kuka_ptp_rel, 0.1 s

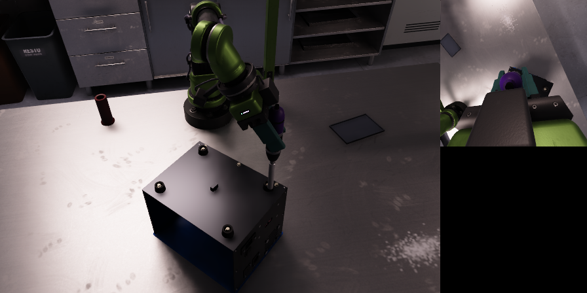R joints 0 37 -4 40 -7 117 -112, 534 90 1114, 13 49 -86, 96 -26 0, 34. Camera 1039 -63 1587, -72 7 -69, 13 99 -4

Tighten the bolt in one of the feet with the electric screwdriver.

GRIP(0.0)
